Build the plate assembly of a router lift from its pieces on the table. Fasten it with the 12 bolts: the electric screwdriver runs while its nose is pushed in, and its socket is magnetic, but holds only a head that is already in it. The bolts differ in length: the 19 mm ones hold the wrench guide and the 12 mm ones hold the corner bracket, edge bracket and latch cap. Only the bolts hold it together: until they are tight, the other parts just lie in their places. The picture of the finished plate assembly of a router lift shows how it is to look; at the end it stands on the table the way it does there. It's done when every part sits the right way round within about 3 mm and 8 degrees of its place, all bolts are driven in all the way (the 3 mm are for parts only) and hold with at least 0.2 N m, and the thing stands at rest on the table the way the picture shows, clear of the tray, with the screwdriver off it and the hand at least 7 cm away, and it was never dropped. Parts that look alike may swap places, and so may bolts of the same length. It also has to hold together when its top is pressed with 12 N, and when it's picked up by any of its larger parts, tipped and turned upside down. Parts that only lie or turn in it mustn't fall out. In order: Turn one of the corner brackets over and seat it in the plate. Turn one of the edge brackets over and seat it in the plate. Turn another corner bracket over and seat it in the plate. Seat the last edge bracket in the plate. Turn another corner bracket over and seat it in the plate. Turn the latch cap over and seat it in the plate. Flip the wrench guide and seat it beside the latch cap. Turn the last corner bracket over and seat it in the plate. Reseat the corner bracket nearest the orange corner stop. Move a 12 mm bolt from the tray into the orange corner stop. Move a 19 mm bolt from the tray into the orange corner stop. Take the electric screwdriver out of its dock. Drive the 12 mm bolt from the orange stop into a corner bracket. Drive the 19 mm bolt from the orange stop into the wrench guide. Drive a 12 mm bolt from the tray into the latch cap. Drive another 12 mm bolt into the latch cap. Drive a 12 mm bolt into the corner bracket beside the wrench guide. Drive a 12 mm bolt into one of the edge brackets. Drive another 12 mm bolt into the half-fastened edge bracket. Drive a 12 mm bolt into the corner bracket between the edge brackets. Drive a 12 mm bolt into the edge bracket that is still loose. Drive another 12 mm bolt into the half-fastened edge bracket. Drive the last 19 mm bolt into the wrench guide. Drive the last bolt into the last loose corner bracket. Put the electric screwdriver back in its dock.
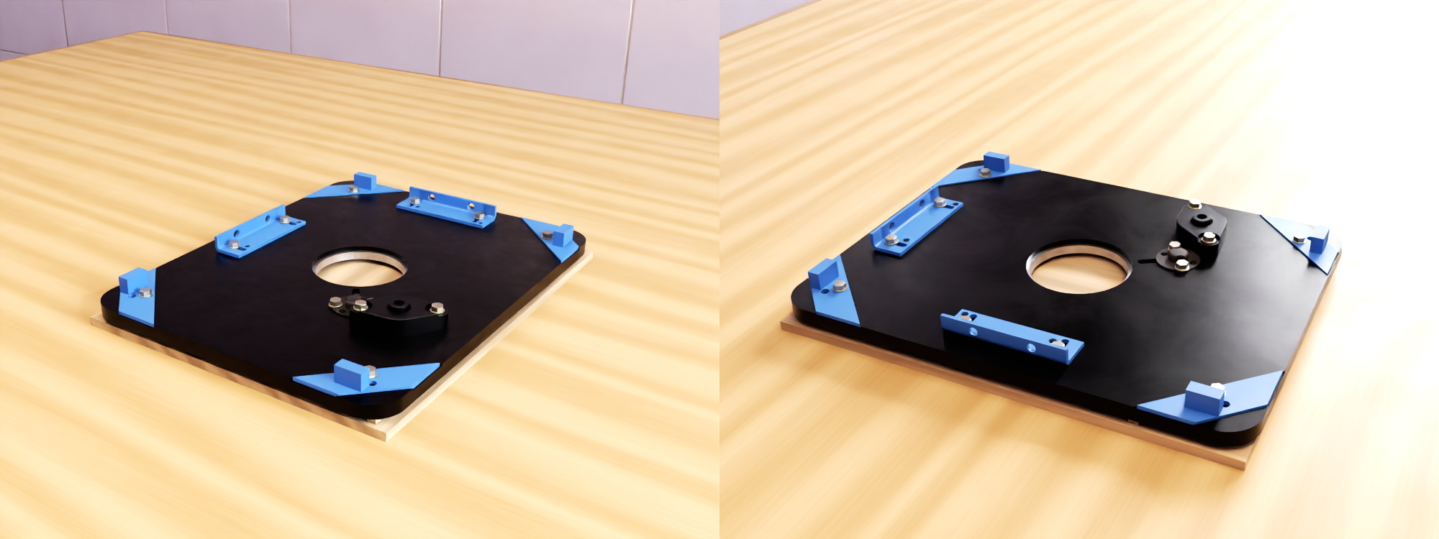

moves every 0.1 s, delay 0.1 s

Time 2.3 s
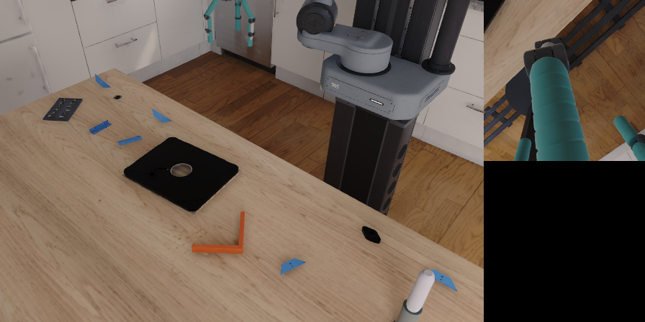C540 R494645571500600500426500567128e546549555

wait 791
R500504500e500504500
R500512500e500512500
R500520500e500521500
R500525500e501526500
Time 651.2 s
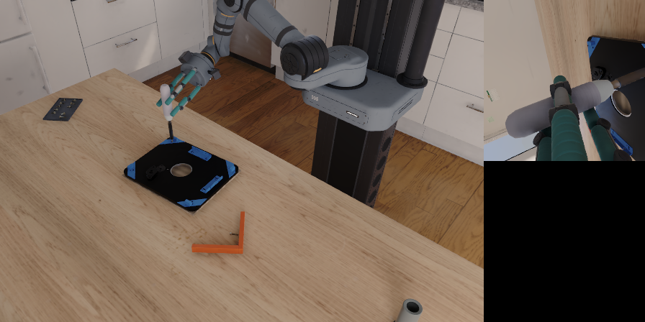C540 R444684535449529419471583548044e501611572

R499500498
R499501498
hold
R500499499
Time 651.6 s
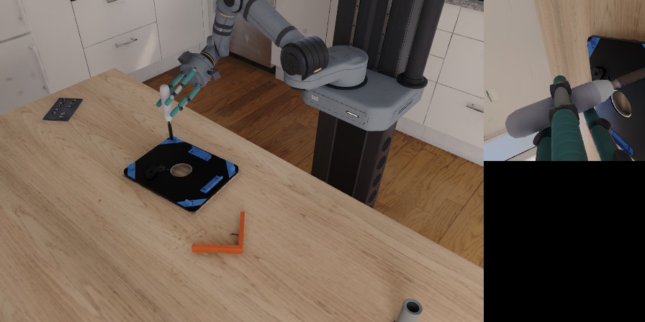C540 R443684534449530419471583548044e500611572

R500499500
R499500501
hold
R500501500
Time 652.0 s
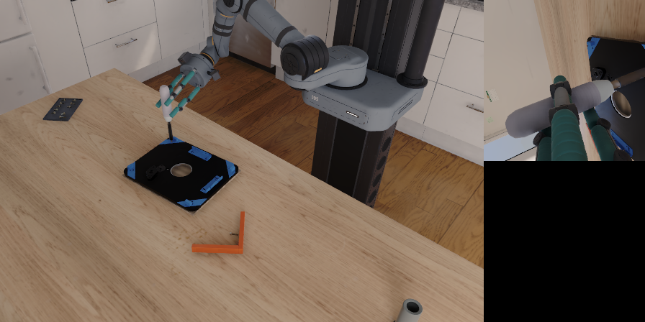C540 R443684534449530419471583548044e500611572

R501501500
R501501500
hold
hold
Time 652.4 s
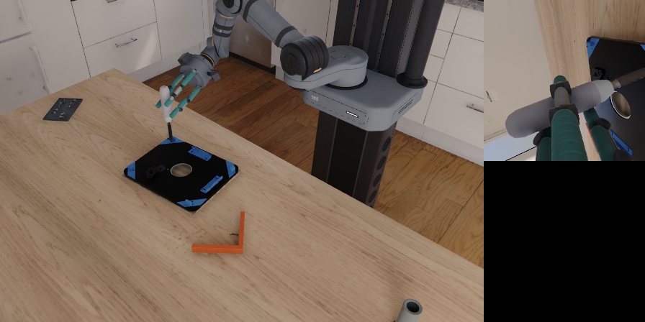C540 R443685534449529419471583548044e500612572

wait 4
R501502501
R501504501
R501505501
R500507501
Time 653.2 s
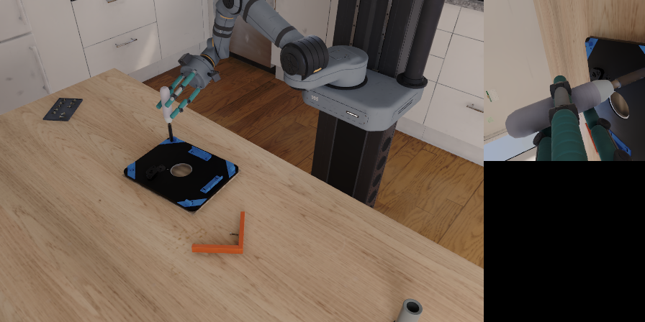C540 R443685534449529419471583548044e500613573

R500506500
hold
R500504499
R500505500
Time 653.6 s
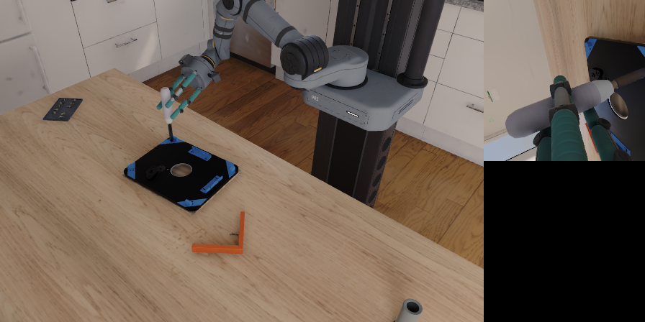C540 R444686535449529419471583548044e500613573

R500506500
hold
hold
R500506499
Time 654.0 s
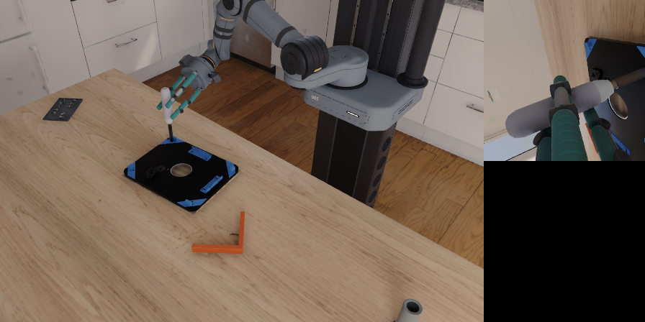C540 R444686535449528419471583547044e500614573

hold
R500506499
hold
hold
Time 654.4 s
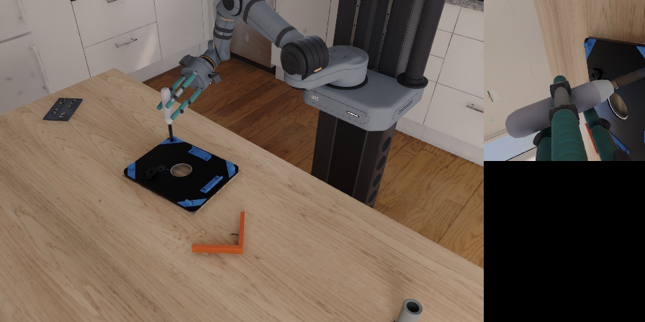C540 R444687535449528419471583548044e500614573

R500506499
hold
hold
R499506499
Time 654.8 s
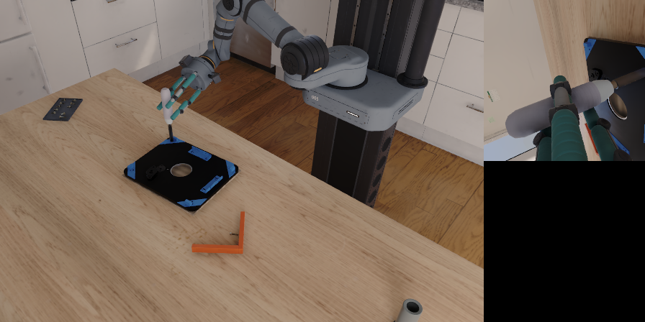C540 R444687535449529419471583548044e500614573

hold
R500506500
R500506500
hold
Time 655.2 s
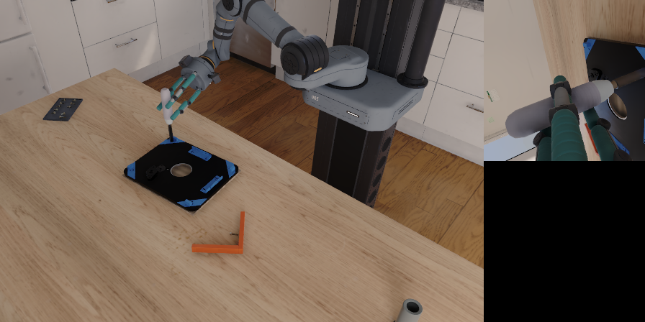C540 R444687535449529419471583548044e500614573

R500506499
hold
R500506499
hold
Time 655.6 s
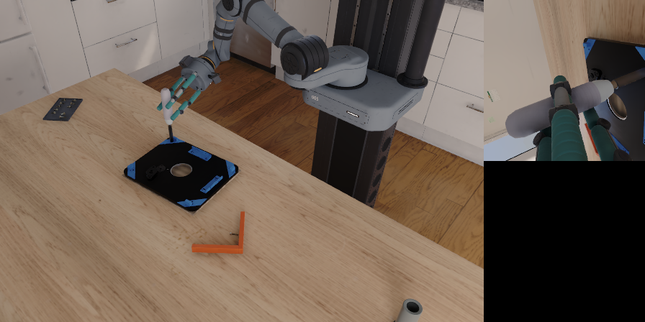C540 R444687535449528419471583548044e500614573

hold
R500506499
hold
R500506500
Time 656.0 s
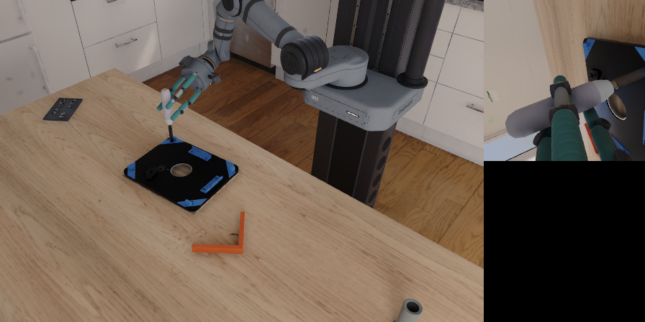C540 R444687535449529419471583548044e500614573

hold
R500507499
hold
R500506499501500500500
